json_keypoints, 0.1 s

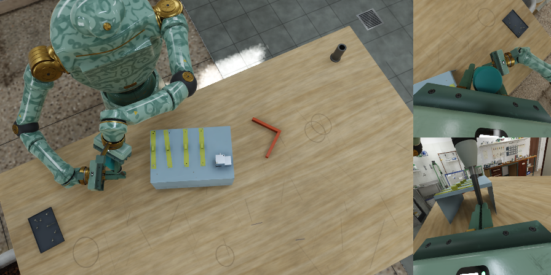R 554 -164 106, 41 91 0, 91 -41 0, 2. L 560 -162 272, 26 -38 -89, -82 -57 0, 34. Base. Camera 943 8 1384, -29 13 -95, 43 90 0
{"right": {"points": [504.9, -273.1, 105.9, 543.5, -159.0, 105.7, 564.1, -168.1, 105.8]}, "left": {"points": [528.5, -117.2, 378.5, 538.2, -177.8, 272.0, 582.1, -147.1, 271.9]}, "base": [0.0, 0.0, 0.000]}

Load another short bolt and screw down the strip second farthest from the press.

{"right": {"points": [504.9, -273.1, 107.1, 542.4, -158.4, 107.7, 565.1, -168.6, 107.8]}, "left": {"points": [528.6, -117.5, 377.1, 551.5, -168.4, 270.4, 568.3, -156.6, 270.4]}}
